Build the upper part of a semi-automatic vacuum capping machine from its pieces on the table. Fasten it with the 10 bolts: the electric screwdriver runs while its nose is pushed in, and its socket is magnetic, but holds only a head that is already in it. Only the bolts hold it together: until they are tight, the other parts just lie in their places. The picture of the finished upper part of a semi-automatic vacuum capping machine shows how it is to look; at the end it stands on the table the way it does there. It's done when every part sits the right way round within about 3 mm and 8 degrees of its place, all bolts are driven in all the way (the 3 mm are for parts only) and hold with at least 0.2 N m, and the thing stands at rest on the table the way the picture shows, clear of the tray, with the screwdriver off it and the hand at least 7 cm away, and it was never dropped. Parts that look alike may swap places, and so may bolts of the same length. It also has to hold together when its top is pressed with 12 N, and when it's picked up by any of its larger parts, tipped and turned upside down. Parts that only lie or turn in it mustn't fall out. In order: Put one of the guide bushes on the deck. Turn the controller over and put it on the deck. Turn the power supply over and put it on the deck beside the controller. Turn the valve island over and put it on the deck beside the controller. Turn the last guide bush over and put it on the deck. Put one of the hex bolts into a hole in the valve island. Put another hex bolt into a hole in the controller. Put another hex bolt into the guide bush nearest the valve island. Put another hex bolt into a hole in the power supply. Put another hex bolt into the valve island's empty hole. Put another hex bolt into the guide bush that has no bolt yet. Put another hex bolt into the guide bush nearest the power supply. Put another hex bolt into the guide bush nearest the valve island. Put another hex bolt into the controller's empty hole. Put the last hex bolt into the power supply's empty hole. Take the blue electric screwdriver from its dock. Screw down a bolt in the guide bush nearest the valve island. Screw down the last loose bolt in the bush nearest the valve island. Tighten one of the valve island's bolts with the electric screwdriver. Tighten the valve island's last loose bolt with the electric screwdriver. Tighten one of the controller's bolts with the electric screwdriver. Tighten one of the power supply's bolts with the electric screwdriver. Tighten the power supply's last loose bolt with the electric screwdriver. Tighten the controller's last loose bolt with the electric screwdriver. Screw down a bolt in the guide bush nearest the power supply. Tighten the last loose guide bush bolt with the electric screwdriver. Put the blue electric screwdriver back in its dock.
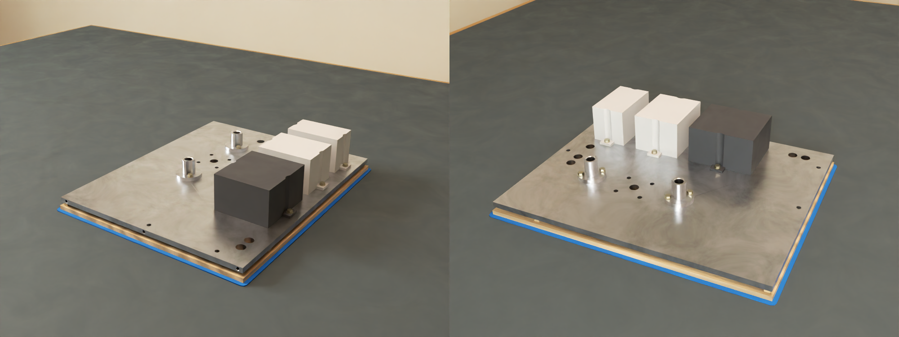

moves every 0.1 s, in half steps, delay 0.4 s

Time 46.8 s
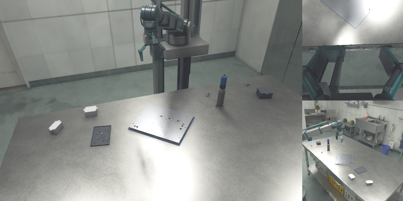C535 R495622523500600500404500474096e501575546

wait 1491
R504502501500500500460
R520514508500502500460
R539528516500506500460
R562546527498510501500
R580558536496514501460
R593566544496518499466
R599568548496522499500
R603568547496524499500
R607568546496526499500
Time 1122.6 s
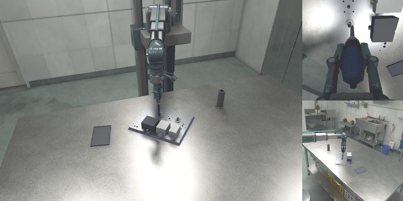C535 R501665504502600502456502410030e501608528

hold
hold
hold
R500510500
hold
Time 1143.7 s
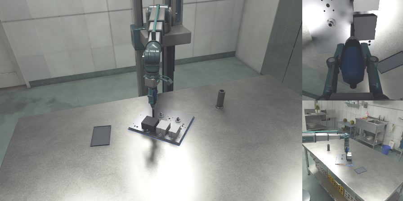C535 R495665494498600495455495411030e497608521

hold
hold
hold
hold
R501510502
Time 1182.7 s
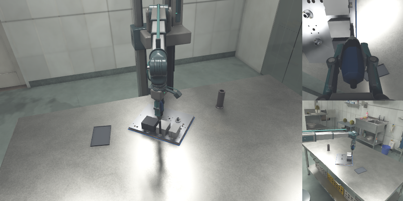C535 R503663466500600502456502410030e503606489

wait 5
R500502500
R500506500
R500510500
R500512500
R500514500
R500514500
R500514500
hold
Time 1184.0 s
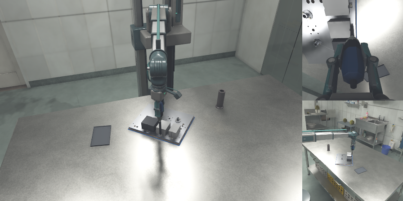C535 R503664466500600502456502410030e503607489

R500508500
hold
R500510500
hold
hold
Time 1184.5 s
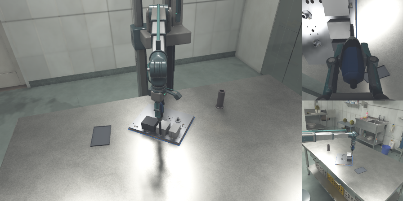C535 R503665466500600502456502410030e503608489

R500510500
R500512500
hold
hold
hold
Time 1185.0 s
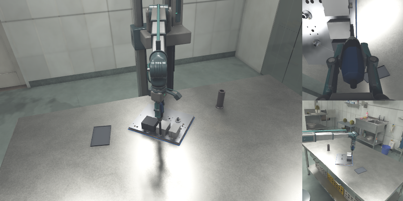C535 R503665466500600502456502410030e503608489

hold
hold
hold
R500512500
hold
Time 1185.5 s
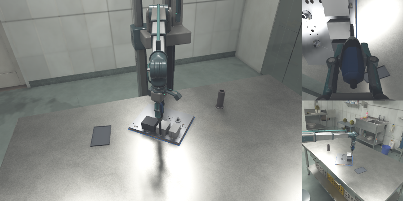C535 R503665466500600502456502410030e503608489

hold
hold
hold
hold
hold
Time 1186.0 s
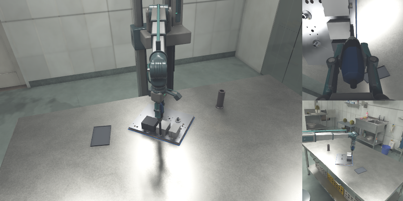C535 R503665466500600502456502410030e503609489

R500512500
hold
hold
hold
hold
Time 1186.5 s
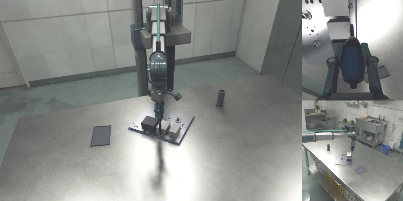C535 R503665466500600502456502410030e503609489

hold
R499512498
hold
hold
hold
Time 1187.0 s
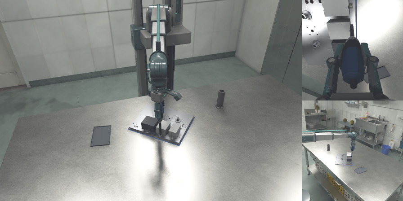C535 R503666466500600502456502410030e503609489

R500512500
hold
hold
hold
hold
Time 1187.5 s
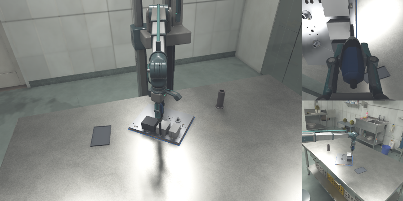C535 R503666466500600502456502410030e503609489

hold
R500512500
hold
hold
hold
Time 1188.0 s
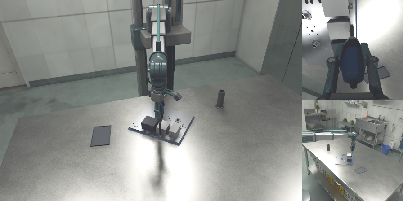C535 R503666466500600502456502410030e503609489

hold
hold
hold
hold
hold
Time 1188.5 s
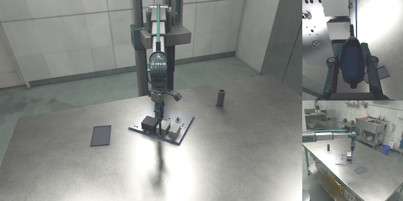C535 R503666466500600502456502410030e503609489

hold
R500514500
hold
R500512500
hold
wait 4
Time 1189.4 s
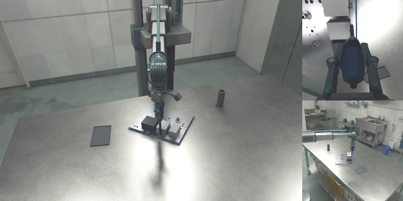C535 R503666466500600502456502410030e503609489

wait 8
R499502496
R496480493
R504462482
R531464466
R559470456
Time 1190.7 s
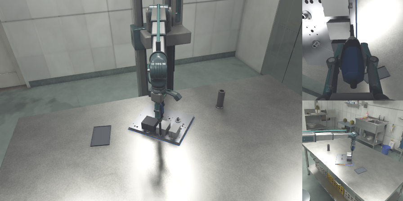C535 R503666466500600502456502410030e503609489

R575486455
R569498466
R550504487
R529506505
hold
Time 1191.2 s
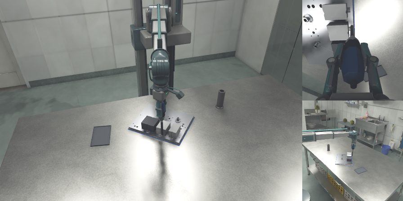C535 R508660460500600502456502410030e509604483

hold
hold
hold
hold
hold
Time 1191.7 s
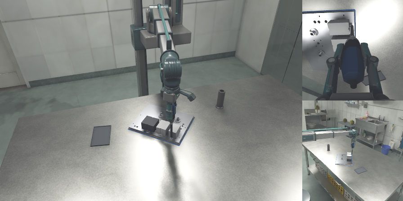C535 R516661458500600502456502410030e515605482

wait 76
R501502502
R501506504
R501508504
hold
hold
hold
hold
hold
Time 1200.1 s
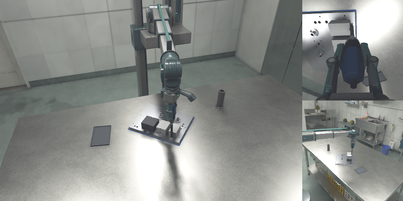C535 R517663459500600502456502410030e515606482

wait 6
R500502500
R500506500
R500510500
R500512500
R500516500
R500514500
R500510500
hold
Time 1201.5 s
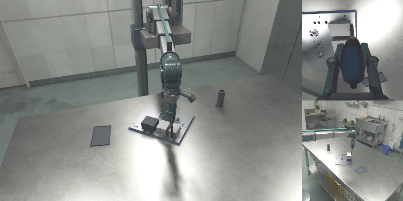C535 R517663459500600502456502410030e515607482

R500508500
R500508500
R500510500
hold
R500510500
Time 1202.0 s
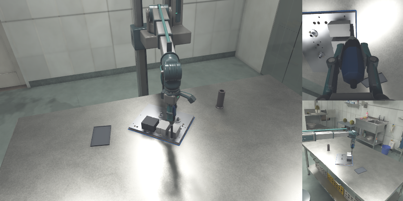C535 R517664459500600502456502410030e515608482

R500510500
hold
R500510500
R500512500
hold
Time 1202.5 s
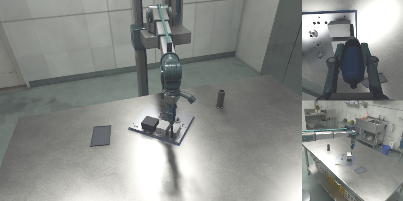C535 R517665459500600502456502410030e515608482

hold
hold
hold
hold
R500512500
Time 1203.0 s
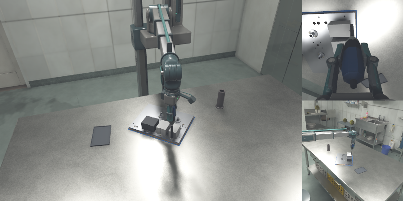C535 R517665459500600502456502410030e515608482

hold
hold
hold
hold
R500512500
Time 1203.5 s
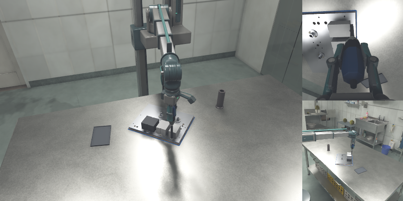C535 R517665459500600502456502410030e515609482

hold
hold
hold
R500512500
hold
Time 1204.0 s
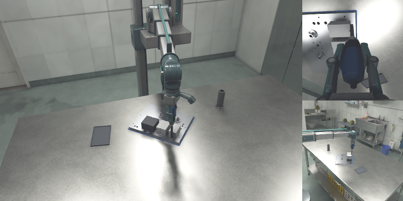C535 R517665459500600502456502410030e515609482

hold
hold
hold
R499512498
hold
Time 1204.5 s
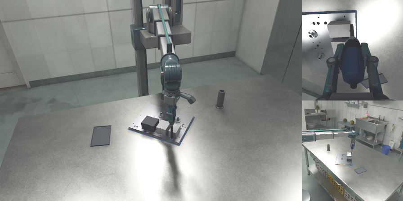C535 R517666459500600502456502410030e515609482

hold
R500512500
hold
hold
hold
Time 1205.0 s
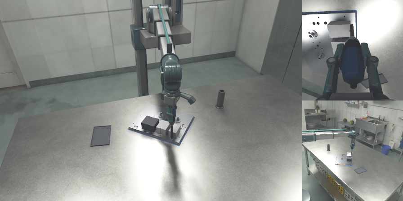C535 R517666459500600502456502410030e515609482

R500512500
hold
hold
hold
R499512498
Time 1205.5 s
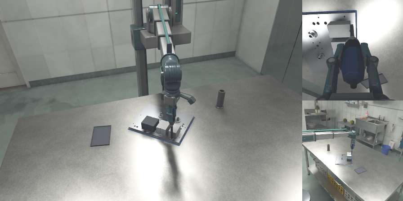C535 R517666459500600502456502410030e515609482

hold
R499514498
hold
R500512500
hold
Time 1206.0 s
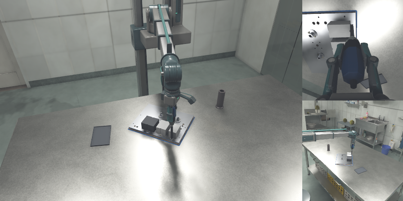C535 R517666459500600502456502410030e515609482

hold
hold
R500514500
hold
hold
hold
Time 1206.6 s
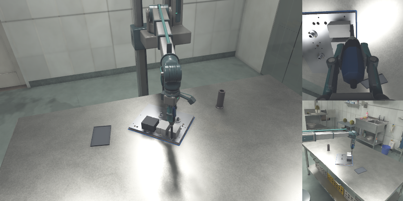C535 R517666459500600502456502410030e515609482

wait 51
R499506498
R499490496
R496466495
R498440494498500501500
R503422501496500501500
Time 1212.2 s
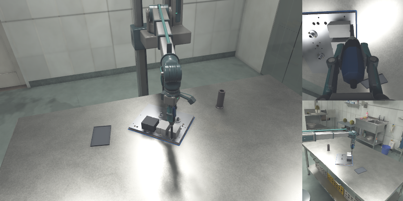C535 R517666459500600502456502410030e515609482

R512420523495500504500
R524440545
R534464567497500503500
R539482582496500501500
R541494589496500501500
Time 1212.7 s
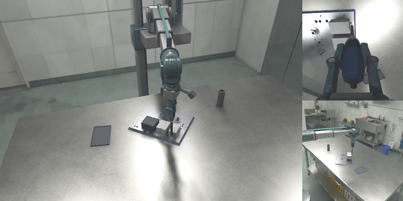C535 R517655459499600501456501410030e516599483

R541506581496500501500
R530524562496500501500
R517540537
R507548514498500501500
R500546500
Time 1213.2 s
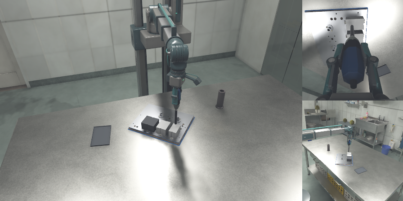C535 R525651474498600498456497410030e523596500

R499536496
R497526497
hold
hold
R500500500
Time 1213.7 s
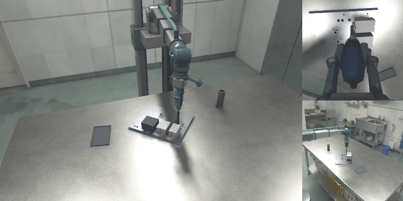C535 R527659479497600497456496410030e525603505

R500498500498500501500
hold
R500498500
hold
hold
hold
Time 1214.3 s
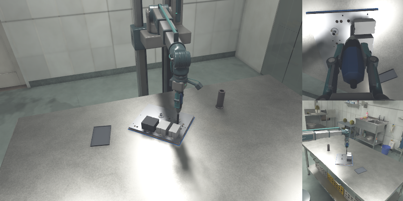C535 R526662478497600496456495410030e525605505

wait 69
R500500500
R500504500
R500508500
hold
hold
hold
hold
hold
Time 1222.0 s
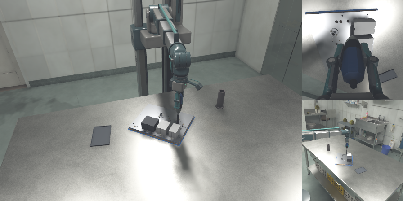C535 R526663478497600496456495410030e525606505

hold
hold
hold
hold
hold
hold
hold
R499498498
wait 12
R500502500
R500506500
R500510500
R500512500
R500514500
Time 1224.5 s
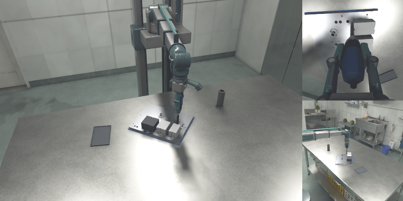C535 R526663478497600496456495410030e525606505

R500516500
R500514500
R500508500
hold
R500508500
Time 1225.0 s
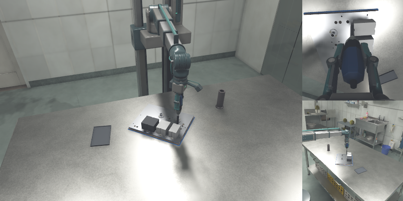C535 R526664478497600496456495410030e525608505

R500510500
R500512500
hold
R500510500
hold
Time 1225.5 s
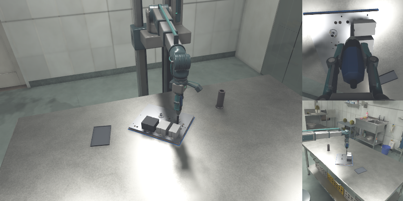C535 R526665478497600495456494410030e525608505

hold
R500510500
hold
hold
R500510500
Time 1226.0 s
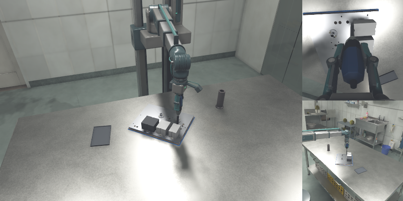C535 R526665478497600495456494410030e525608505

R500512500
hold
hold
hold
hold
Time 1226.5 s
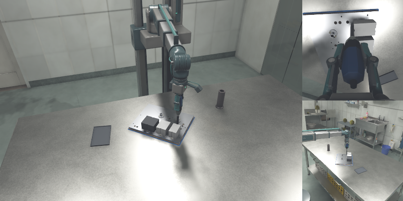C535 R526665478497600495456494410030e525608505

hold
hold
hold
hold
R500512500
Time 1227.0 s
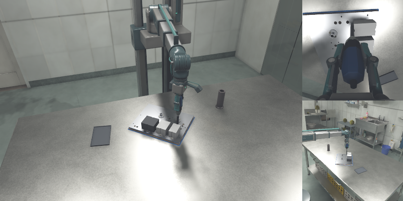C535 R526665478497600495456494410030e525609505

hold
hold
hold
hold
hold
